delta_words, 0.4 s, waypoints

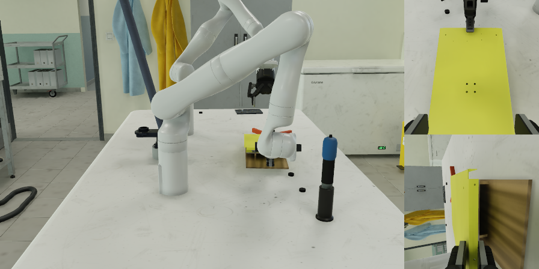R 231 458 1401, 9 34 94, -3 94 -34, 11. L 253 350 1656, -7 77 -64, -100 0 10, 85. Camera 1303, 0 28 96, 100 1 0

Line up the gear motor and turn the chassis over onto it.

R right 0 tipaway 0 close 3 L left 1 near 11 tipaway 0
